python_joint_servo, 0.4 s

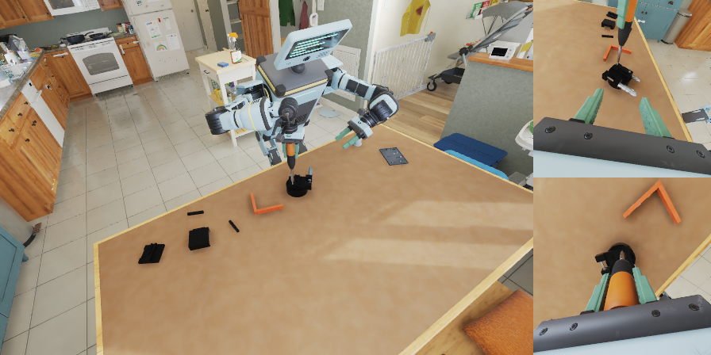R joints 134 56 -88 105 101 -101 95, 495 -300 990, 0 0 -100, -71 -71 0, 36. L joints 107 21 -68 81 119 -66 126, 536 -56 976, -22 -82 -53, -97 26 0, 60. Torso joints 355. Base. Camera 1269 -785 1617, -71 33 -63, 49 86 -11
right.servo_j([2.337, 0.976, -1.534, 1.827, 1.757, -1.762, 1.656])
right.gripper.move(0.036)
left.servo_j([1.866, 0.367, -1.189, 1.413, 2.071, -1.155, 2.206])
left.gripper.move(0.060)
torso.move(0.355)
base.move(0.000, 0.000, 0.000)

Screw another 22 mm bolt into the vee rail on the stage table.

right.servo_j([2.324, 0.979, -1.538, 1.834, 1.747, -1.749, 1.657])
right.gripper.move(0.026)
left.servo_j([1.866, 0.367, -1.189, 1.415, 2.071, -1.155, 2.207])
